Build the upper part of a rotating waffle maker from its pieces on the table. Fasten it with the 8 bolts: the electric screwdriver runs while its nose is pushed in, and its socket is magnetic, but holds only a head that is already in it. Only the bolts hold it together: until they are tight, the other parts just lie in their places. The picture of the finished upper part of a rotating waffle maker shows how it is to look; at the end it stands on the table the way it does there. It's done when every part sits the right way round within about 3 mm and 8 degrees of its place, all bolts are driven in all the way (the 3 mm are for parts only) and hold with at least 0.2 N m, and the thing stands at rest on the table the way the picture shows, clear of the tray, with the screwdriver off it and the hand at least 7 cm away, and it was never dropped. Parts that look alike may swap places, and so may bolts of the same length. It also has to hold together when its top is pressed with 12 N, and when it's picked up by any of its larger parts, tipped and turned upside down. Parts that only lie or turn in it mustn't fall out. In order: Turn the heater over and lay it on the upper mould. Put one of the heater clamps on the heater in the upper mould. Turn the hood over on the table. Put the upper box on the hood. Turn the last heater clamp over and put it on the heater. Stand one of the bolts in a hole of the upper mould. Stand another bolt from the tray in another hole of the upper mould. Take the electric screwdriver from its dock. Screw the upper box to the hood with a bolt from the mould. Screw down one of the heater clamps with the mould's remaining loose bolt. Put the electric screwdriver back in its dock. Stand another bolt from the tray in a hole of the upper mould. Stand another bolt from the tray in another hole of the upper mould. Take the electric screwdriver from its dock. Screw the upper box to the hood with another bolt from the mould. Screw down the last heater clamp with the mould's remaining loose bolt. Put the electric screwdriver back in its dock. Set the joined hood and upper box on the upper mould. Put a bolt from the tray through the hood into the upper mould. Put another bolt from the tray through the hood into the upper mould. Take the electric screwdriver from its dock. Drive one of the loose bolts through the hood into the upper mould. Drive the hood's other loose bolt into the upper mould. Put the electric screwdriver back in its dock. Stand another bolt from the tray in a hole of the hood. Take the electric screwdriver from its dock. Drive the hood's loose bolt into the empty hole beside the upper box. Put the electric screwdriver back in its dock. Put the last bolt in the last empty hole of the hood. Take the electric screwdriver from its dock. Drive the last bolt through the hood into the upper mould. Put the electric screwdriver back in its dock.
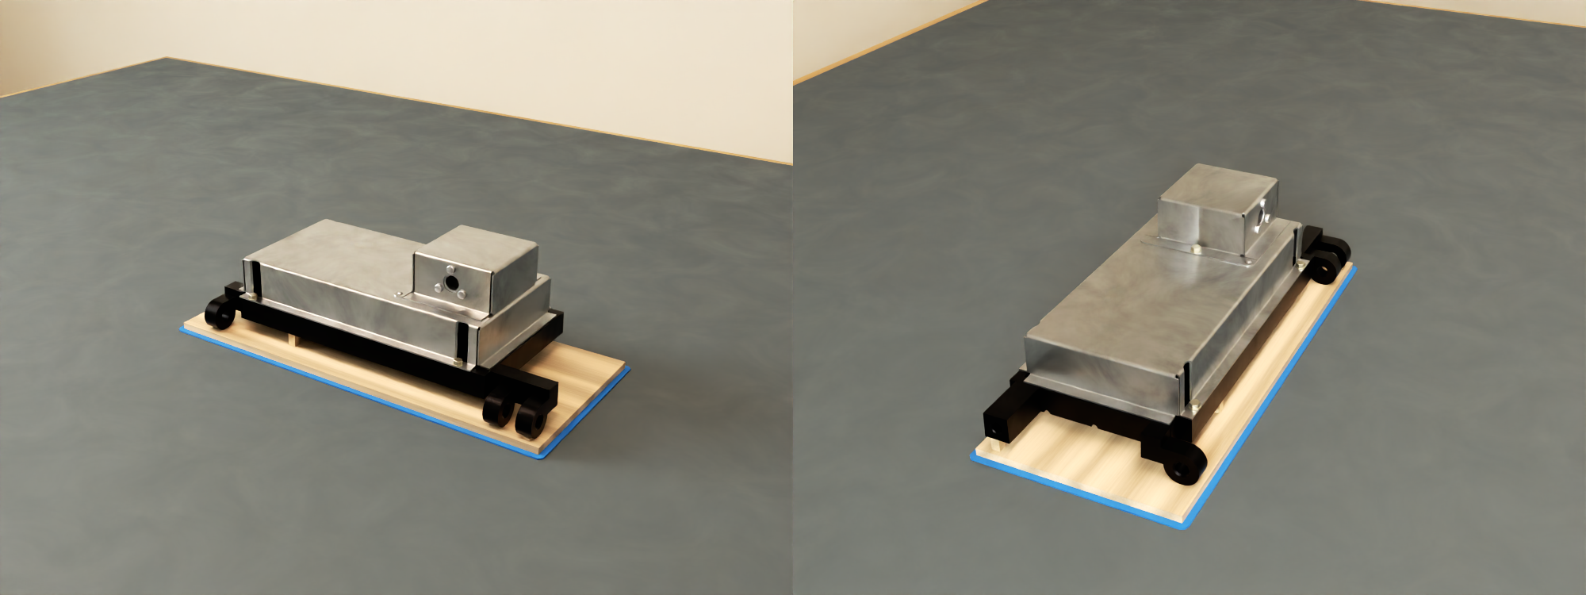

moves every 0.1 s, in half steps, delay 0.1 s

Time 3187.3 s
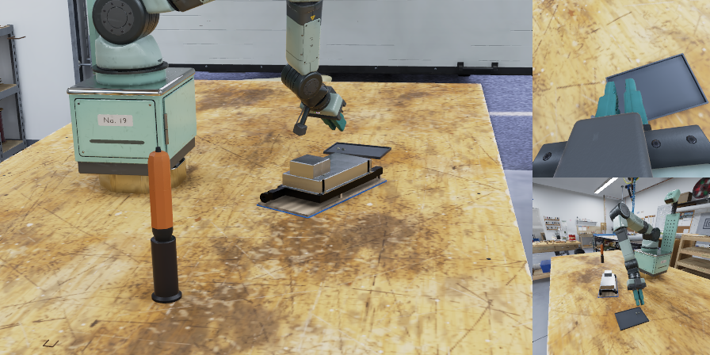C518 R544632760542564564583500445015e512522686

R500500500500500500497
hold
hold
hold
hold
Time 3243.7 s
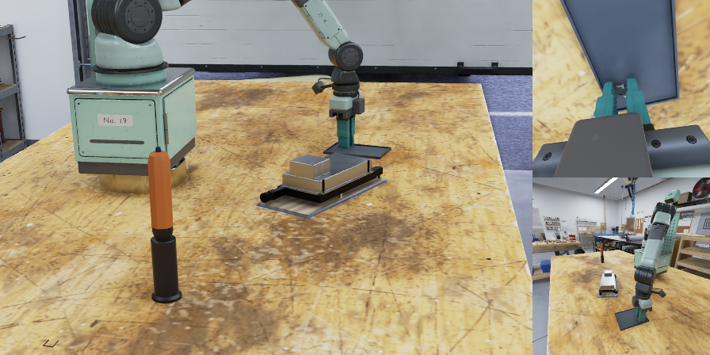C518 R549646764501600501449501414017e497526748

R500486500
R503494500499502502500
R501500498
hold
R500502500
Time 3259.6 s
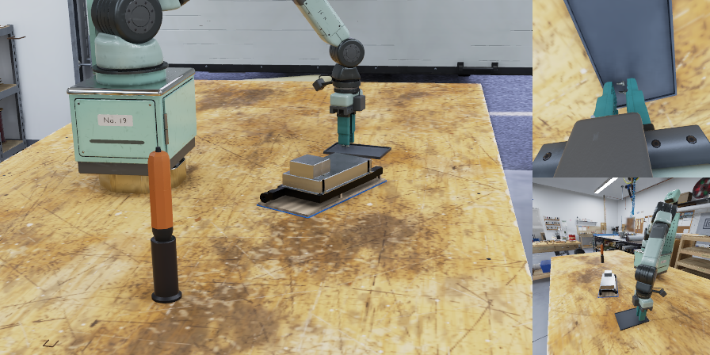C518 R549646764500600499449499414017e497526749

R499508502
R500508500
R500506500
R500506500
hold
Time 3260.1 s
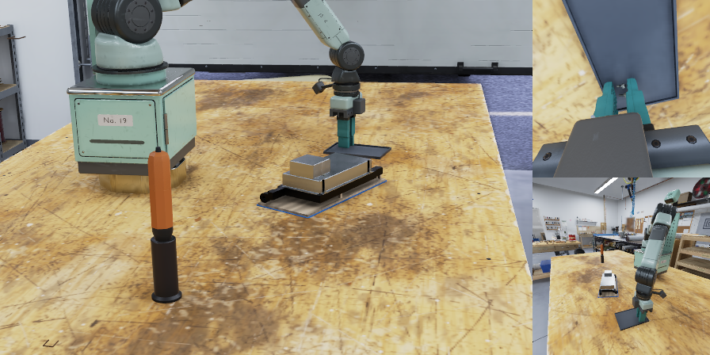C518 R549647764500600499450499413017e497528749

hold
hold
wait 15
R500500500500500500497
hold
hold
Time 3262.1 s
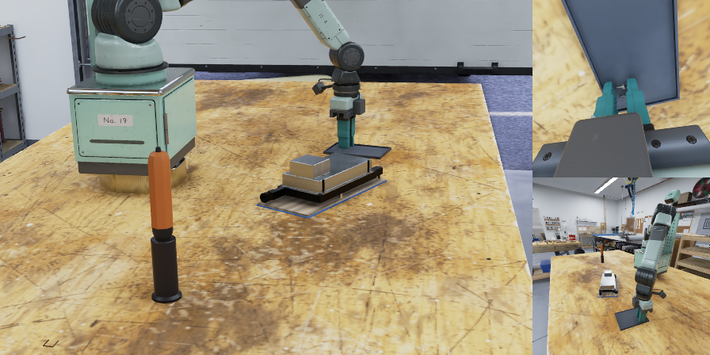C518 R549647764500600499450499413014e497528749

R500500500500500500497
hold
R500502500500500500497
hold
hold
hold
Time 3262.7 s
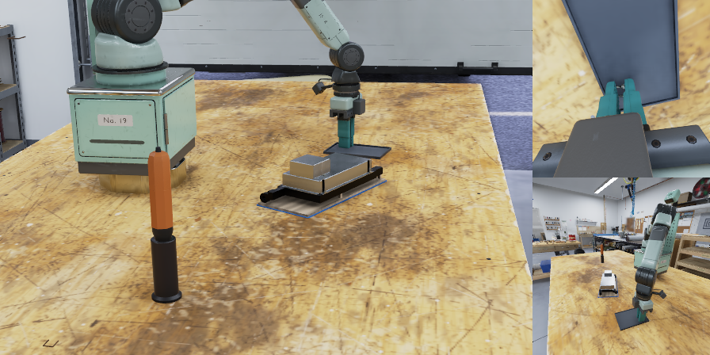C518 R549647765500600499450499413011e497528749

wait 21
R500500500
R500496500
R500492500
R500490500
R498490499501502498500
hold
R498500499503502500500
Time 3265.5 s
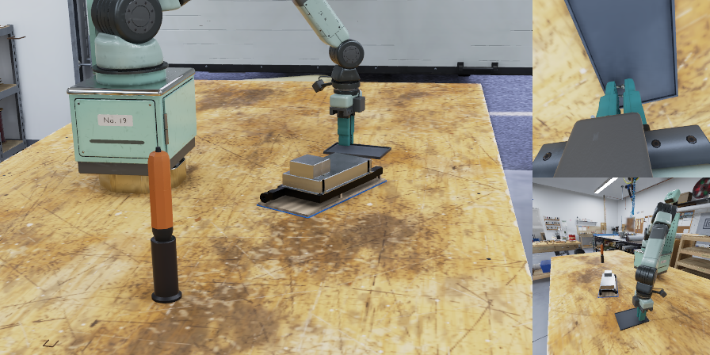C518 R549645764501600500449500414011e496526749

R499504502
R500502500
hold
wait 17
R500502500
R500506500
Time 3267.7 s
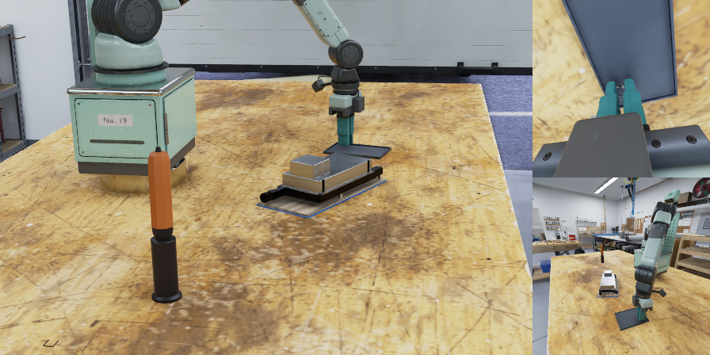C518 R549646764501600501449501414011e497526748

R500506500
R500506500
hold
R500504500
R500504500
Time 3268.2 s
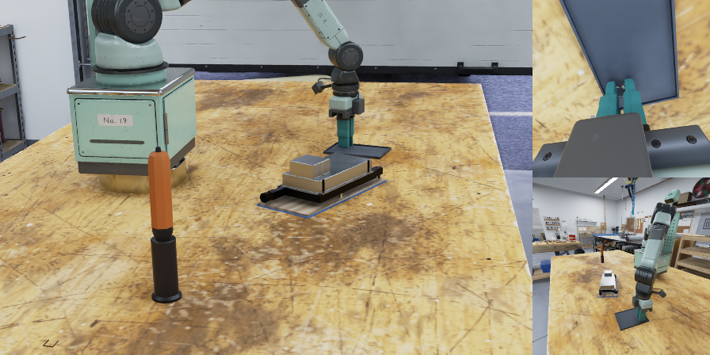C518 R549647764501600501449501414011e497527749

R500504500
R500500500
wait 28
R500500500500500500506
hold
hold
hold
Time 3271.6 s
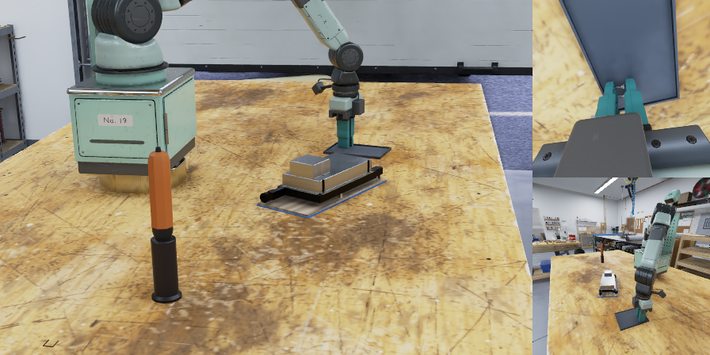C518 R549647764501600501449501414017e497527749

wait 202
R500494500
R500488500
R500484500500502500500
R500484500499504502500
hold
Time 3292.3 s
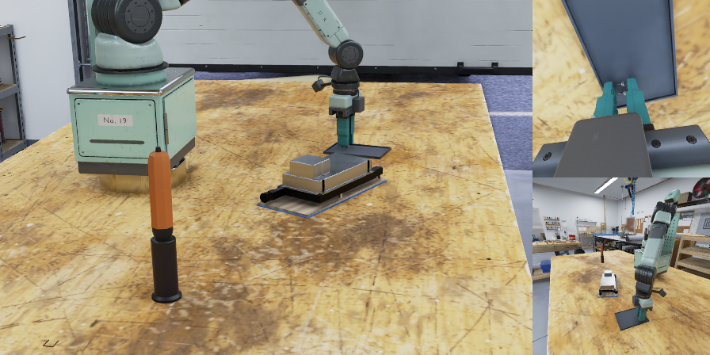C518 R549645764500600501448501415017e497525749

R501500498500502500500
hold
hold
hold
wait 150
R500502500499500502500
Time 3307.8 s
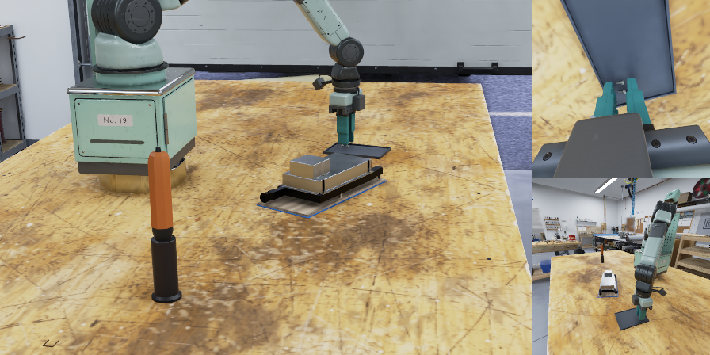C518 R549645764500600500447500415017e497525748

R500504500496500502500
R500504500496498502500
R502506501
R500508500499500502500
R499508502
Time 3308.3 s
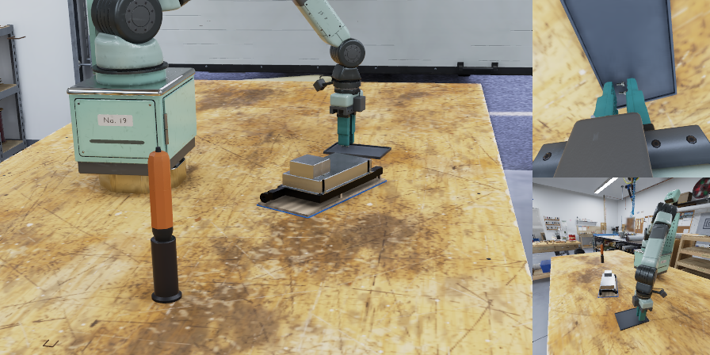C518 R549646764498600498447497415017e497527750

R499508502
R500508500
R500508500
hold
R498502499
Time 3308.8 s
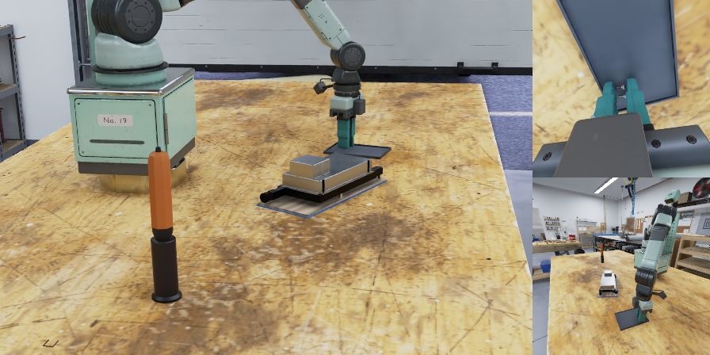C518 R549647764499600498447498415017e497529750

hold
hold
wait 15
R500502500500500500497
hold
R498502499499500502497
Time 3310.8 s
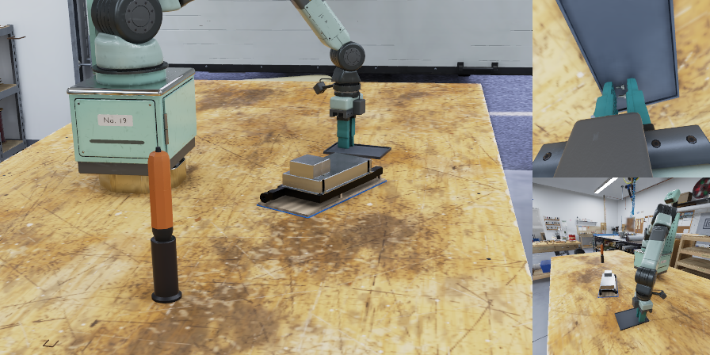C518 R549647764499600498447498415014e497528750

hold
R498502499500500500497
hold
hold
hold
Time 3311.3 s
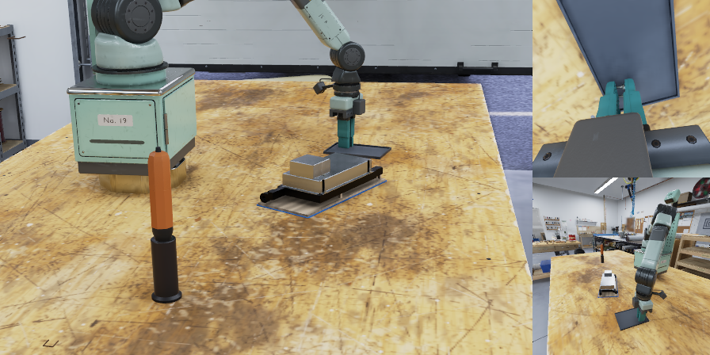C518 R549647764499600498447498415011e497528750

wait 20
R500500500
R500494500
R500490500
R502488501501498498500
R502494501503498497500
R500500500504498498500
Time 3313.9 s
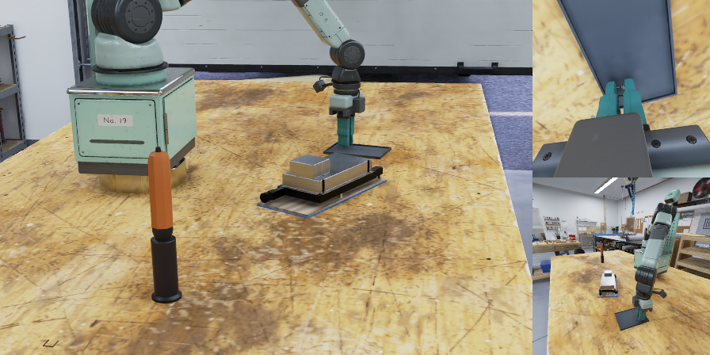C518 R549646764500600499448499415011e497526749

hold
R501502498
hold
hold
hold
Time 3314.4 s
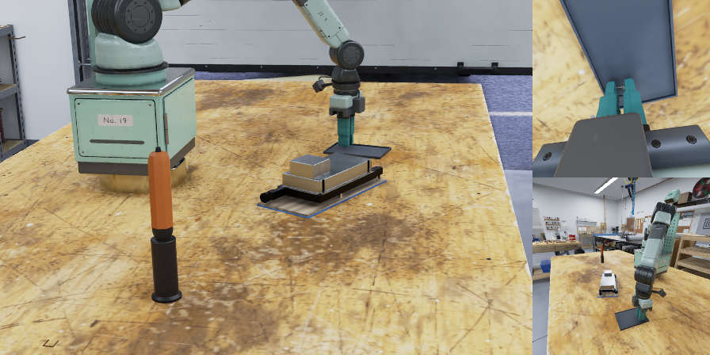C518 R549646764500600500448500414011e497526748

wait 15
R499502502
R499504502
R500506500
R500506500
R500506500
R500504500
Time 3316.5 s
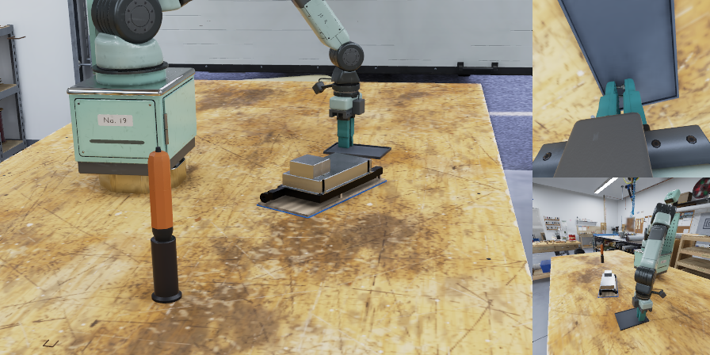C518 R549647764500600500448500414011e497527749

R498504499
R500500500
hold
R500500500
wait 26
R500500500500500500506
hold
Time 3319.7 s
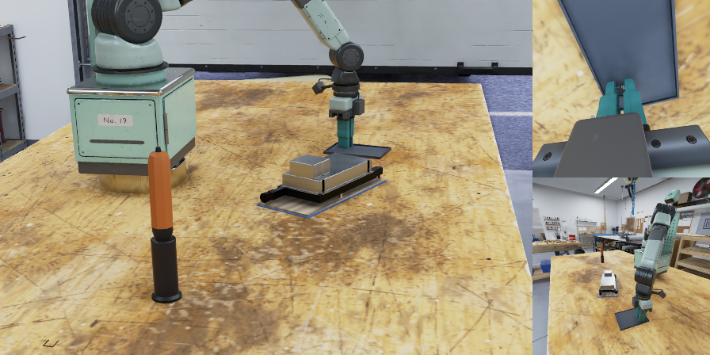C518 R549647764500600500448500414011e497527749

hold
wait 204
R500494500
R500488500500502500500
R501482498
R501484498500504500500
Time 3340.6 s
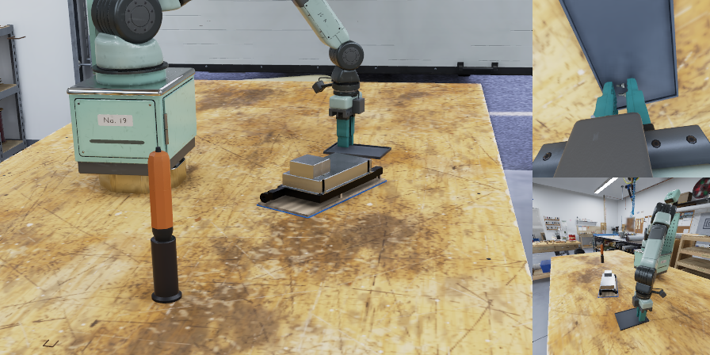C518 R549645764500600500448500415017e497526748

R503490500
R502498501500502500500
hold
R500502500
hold
hold
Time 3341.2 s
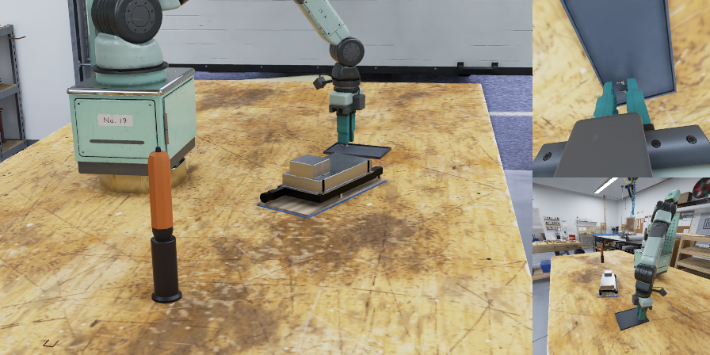C518 R549644764500600500446500416017e497525748

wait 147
R500504500497498500500
R500506500496496502500
R500508500496496502500
R501506498496496502500
R500504500
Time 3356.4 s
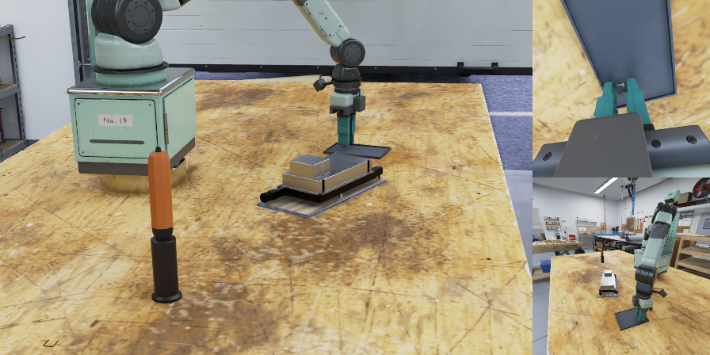C518 R549646764499600497449497414017e497527750

hold
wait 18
R500502500
R500504500
R500506500
R500508500
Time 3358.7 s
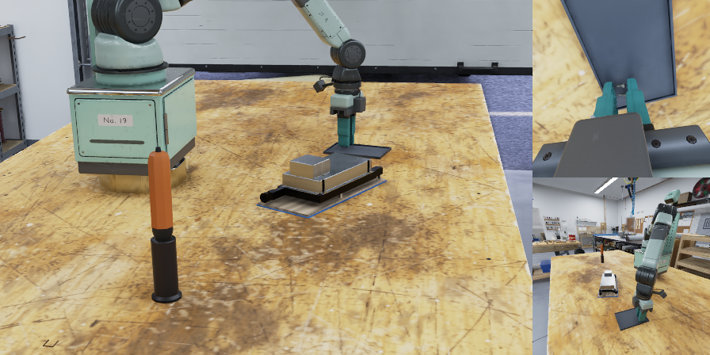C518 R549647764499600497449497414017e497528750

R500508500
R500506500
R500504500
hold
hold
hold
hold
hold
hold
hold
hold
hold
hold
hold
hold
hold
hold
hold
hold
hold
hold
hold
R500502500
R500500500
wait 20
R498502499
R498504499
hold
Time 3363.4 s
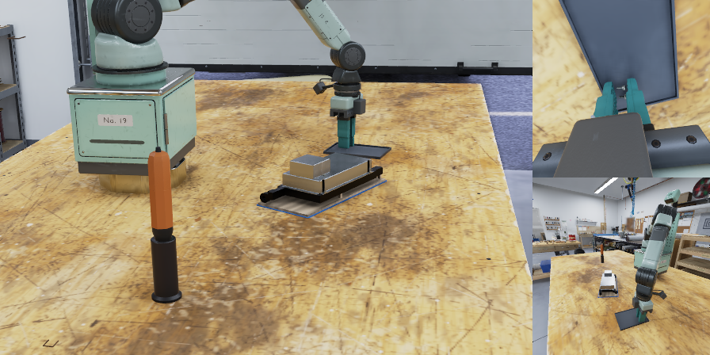C518 R549647764499600497449497414017e497529750

hold
hold
hold
hold
hold
hold
hold
hold
hold
hold
hold
hold
hold
hold
hold
hold
hold
hold
hold
R498502499
R500500500500500500500
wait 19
R500502500
R498504499499500502500
hold
hold
hold
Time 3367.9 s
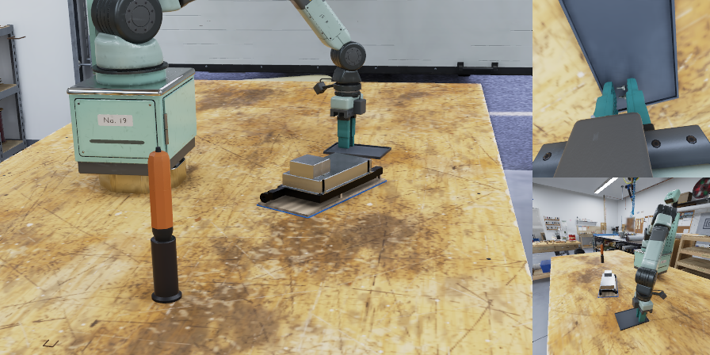C518 R549647764498600497449497414017e497529750

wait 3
R498504499500500500497
hold
hold
R500504497499500502497
R500504497
R500504497499500502497
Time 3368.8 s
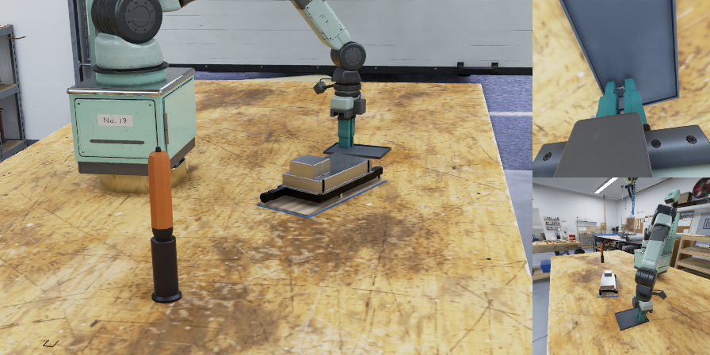C518 R549647764498600497449497414012e497529750

hold
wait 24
R498500496
R497496497
R498490499501500498500
R500486500503500497500
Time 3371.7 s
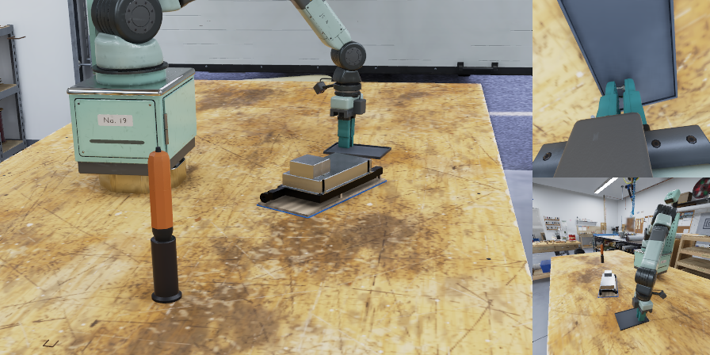C518 R549647764498600497449497414011e497528749

R503490500504502498500
R502498501504502498500
hold
hold
hold
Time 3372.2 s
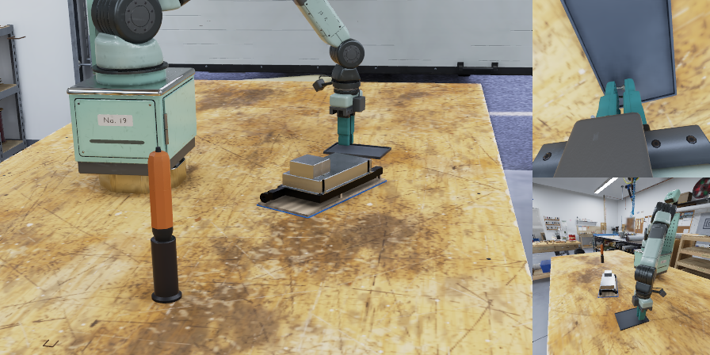C518 R549646764500600500448500414011e497526748

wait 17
R500504500
R500506500
R500506500
R500504500
R500504500
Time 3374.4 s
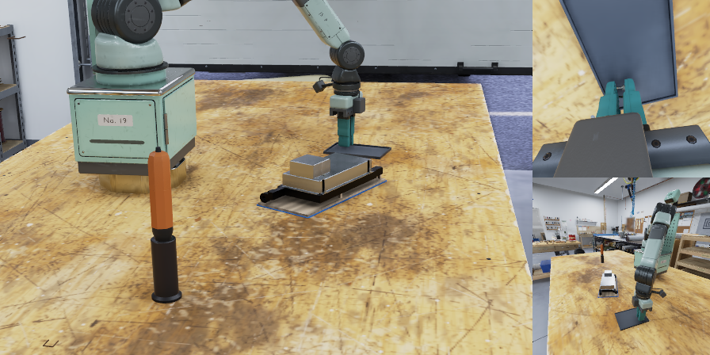C518 R549647764500600500448500414011e497527748

R500504500
R500504500
R500504500
hold
R500500500
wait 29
R500500500500500500506
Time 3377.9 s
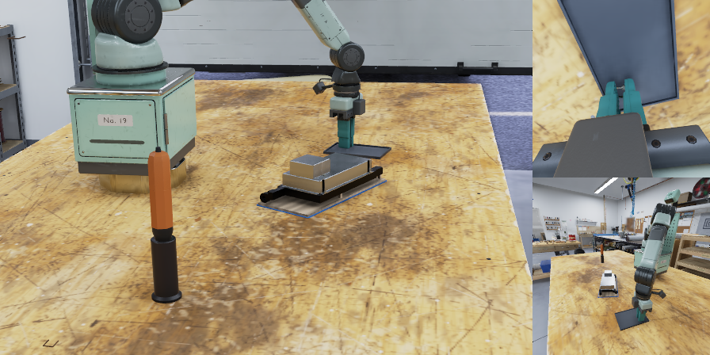C518 R549647764500600500448500414011e497528749

hold
hold
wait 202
R500498500
R500492500
R500486500500502500500
